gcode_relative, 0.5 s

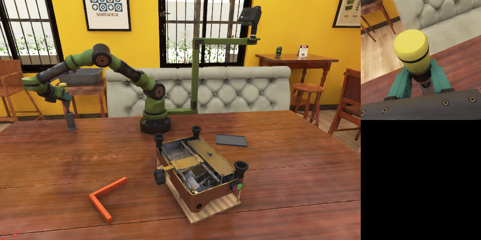R -35 -452 176, -80 22 -56, 26 97 0, 37. Camera 1075 -6 535, -90 12 -42, 13 99 1

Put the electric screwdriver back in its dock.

G91 G1 X0.5 Y0.4 Z-36.5 A0.0 B0.0 C0.0 S0.4
